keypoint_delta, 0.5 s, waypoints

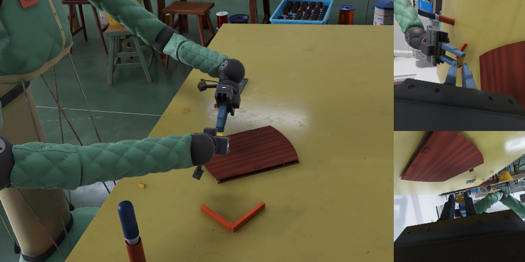R -5 758 1129, 25 46 85, -96 0 28, 22. L 6 736 1172, -25 46 -85, 13 89 45, 13. Camera 1655, -5 54 84, 100 9 0

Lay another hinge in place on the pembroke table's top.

R500500500479500506521500494 L495506480501507505501508503
